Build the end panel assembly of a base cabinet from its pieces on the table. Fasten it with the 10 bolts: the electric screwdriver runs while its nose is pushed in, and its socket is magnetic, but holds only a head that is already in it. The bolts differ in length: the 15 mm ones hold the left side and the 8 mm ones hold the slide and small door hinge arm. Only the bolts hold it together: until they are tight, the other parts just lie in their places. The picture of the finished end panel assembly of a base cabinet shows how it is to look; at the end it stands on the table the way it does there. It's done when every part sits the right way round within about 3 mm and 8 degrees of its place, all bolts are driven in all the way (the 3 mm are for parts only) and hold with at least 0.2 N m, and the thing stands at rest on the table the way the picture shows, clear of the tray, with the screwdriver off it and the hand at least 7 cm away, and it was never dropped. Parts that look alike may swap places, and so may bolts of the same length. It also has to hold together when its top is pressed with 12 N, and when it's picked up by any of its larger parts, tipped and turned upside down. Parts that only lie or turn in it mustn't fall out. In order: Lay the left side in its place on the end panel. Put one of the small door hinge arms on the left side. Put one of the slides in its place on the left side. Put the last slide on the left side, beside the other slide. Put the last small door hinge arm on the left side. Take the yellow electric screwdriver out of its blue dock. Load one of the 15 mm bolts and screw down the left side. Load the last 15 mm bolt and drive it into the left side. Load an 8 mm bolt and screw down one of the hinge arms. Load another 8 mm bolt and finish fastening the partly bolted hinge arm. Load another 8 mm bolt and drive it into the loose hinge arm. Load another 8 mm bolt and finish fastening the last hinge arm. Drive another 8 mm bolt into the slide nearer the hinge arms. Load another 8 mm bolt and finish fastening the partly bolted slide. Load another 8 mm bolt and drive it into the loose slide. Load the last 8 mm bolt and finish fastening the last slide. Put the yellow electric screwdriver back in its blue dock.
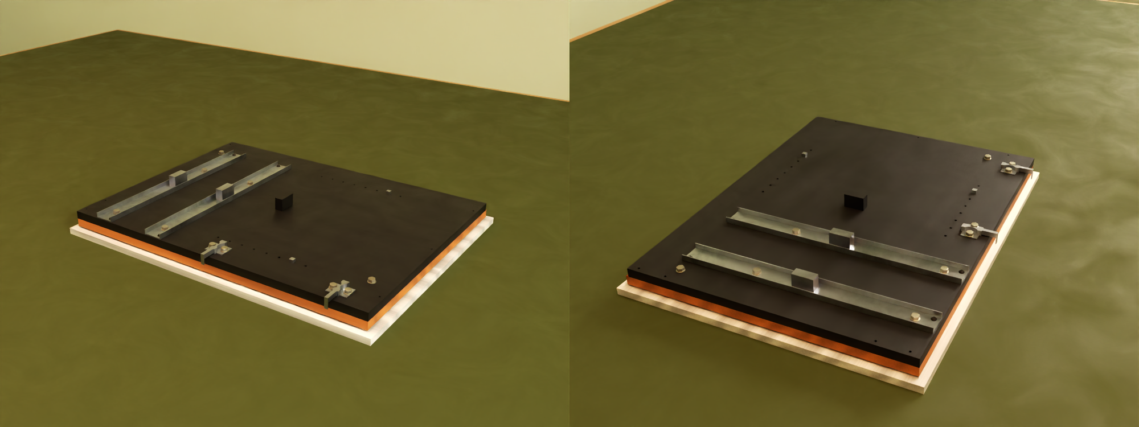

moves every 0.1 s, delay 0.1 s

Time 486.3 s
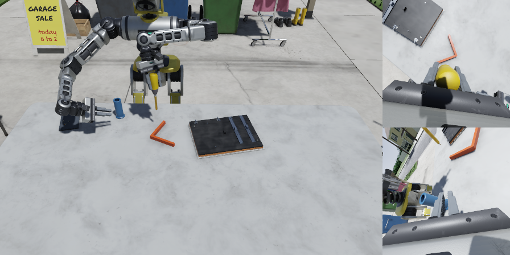C541 R401722526580547537502558419009e347686576 L463685526519593468415500448037e520633561

R475503503520520526500e482481508 L550502505500496500500
R475503502519521526500 L549502505500496499500
R474504502518523525500 L550502505500495499500
R474506503516525524500 L551503505500495500500
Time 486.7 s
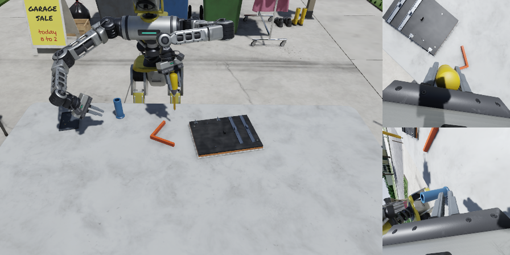C541 R390724527567568530454570446009e339679580 L485687528521593470418500442037e539635569

R474505504515526524500 L551504505500496500500
R475505504514527523500 L551505503500496500500
R474505504512529522500 L551507502501495500500
R473505504510530522500 L551510503501495499500e527511531
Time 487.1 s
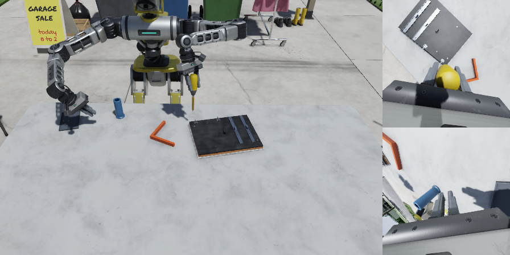C541 R379726529550583523417554487009e333673585 L508689529522593471422499437037e556640581

R473506503508531521500 L550510503500495499500
R473507503507532521500 L549509503499495500500
R473507503505534520500 L546511504500496500500
R473506503503536520500 L541512504500497500500
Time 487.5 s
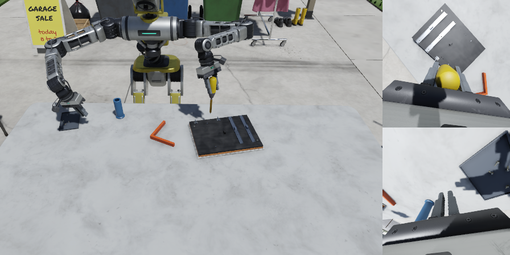C541 R366729530530594514409523535009e328669590 L530694531525593473427500431037e567646595

R473506503501536519500e492491511 L527512502500498500500
R474506503499534517500 L513513501e503504507
R474506503498530513500 L504509500500499499500
R475507504497524510500 L500503500
